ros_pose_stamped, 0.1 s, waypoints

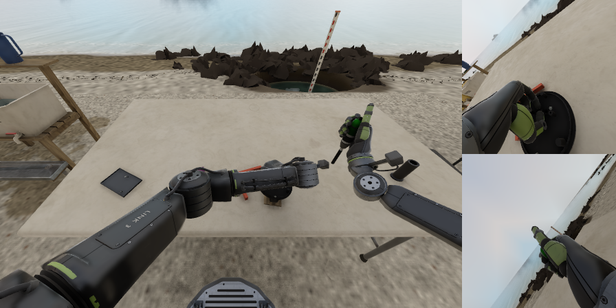R 552 -345 302, 81 54 20, 51 -84 22, 0, tips 68 94 80, 22 47 83, 6 36 71, -12 35 71, -28 43 74. L 487 -166 56, 6 3 -100, -92 -38 -7, 1, tips 18 -34 107, 19 -56 109, 6 -45 64, -10 -42 57, -22 -41 52. Base. Head 0 45. Camera 104 -4 591, 71 0 -71, 0 -100 0
right_pose: {position: {x: 0.5525, y: -0.3449, z: 0.3017}, orientation: {x: -0.580, y: -0.249, z: -0.762, w: 0.142}}
right_gripper: {position: 0.0000}
right_thumb: {thumb_x: 0.0683, thumb_y: 0.0941, thumb_z: 0.0795}
right_index: {index_x: 0.0218, index_y: 0.0473, index_z: 0.0829}
right_middle: {middle_x: 0.0056, middle_y: 0.0361, middle_z: 0.0714}
right_ring: {ring_x: -0.0116, ring_y: 0.0350, ring_z: 0.0707}
right_little: {little_x: -0.0280, little_y: 0.0432, little_z: 0.0739}
left_pose: {position: {x: 0.4874, y: -0.1664, z: 0.0561}, orientation: {x: -0.829, y: 0.558, z: -0.017, w: 0.031}}
left_gripper: {position: 0.0006}
left_thumb: {thumb_x: 0.0179, thumb_y: -0.0345, thumb_z: 0.1069}
left_index: {index_x: 0.0187, index_y: -0.0556, index_z: 0.1085}
left_middle: {middle_x: 0.0065, middle_y: -0.0445, middle_z: 0.0644}
left_ring: {ring_x: -0.0101, ring_y: -0.0422, ring_z: 0.0573}
left_little: {little_x: -0.0217, little_y: -0.0412, little_z: 0.0525}
base: {forward: 0.0000, left: 0.0000, turn_left: 0.000}
head: {pan: 0.001, tilt: 0.786}

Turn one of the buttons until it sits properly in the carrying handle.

right_pose: {position: {x: 0.5525, y: -0.3447, z: 0.3021}, orientation: {x: -0.580, y: -0.253, z: -0.762, w: 0.139}}
right_thumb: {thumb_x: 0.0638, thumb_y: 0.0959, thumb_z: 0.0798}
right_index: {index_x: 0.0218, index_y: 0.0476, index_z: 0.0818}
right_middle: {middle_x: 0.0055, middle_y: 0.0383, middle_z: 0.0696}
right_ring: {ring_x: -0.0118, ring_y: 0.0364, ring_z: 0.0677}
right_little: {little_x: -0.0279, little_y: 0.0431, little_z: 0.0724}
left_pose: {position: {x: 0.4871, y: -0.1663, z: 0.0561}, orientation: {x: -0.829, y: 0.558, z: -0.017, w: 0.031}}
left_gripper: {position: 0.0076}
left_thumb: {thumb_x: 0.0179, thumb_y: -0.0299, thumb_z: 0.1073}
left_index: {index_x: 0.0183, index_y: -0.0612, index_z: 0.1084}
left_middle: {middle_x: 0.0065, middle_y: -0.0440, middle_z: 0.0664}
left_ring: {ring_x: -0.0105, ring_y: -0.0417, ring_z: 0.0578}
left_little: {little_x: -0.0211, little_y: -0.0403, little_z: 0.0533}
base: {forward: 0.0000, left: -0.0001, turn_left: 0.000}
head: {pan: 0.004, tilt: 0.787}
